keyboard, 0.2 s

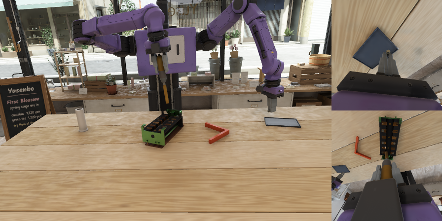R -27 173 963, 10 99 6, -97 9 22, 30. L 494 412 1051, 11 99 6, -33 -2 94, 4. Base. Camera 475, -2 35 94, 100 6 0

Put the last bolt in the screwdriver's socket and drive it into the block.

R> d30 f8 s6 i4 e3 l5 x30 L> a45 r7 s7 k1 j7 x4
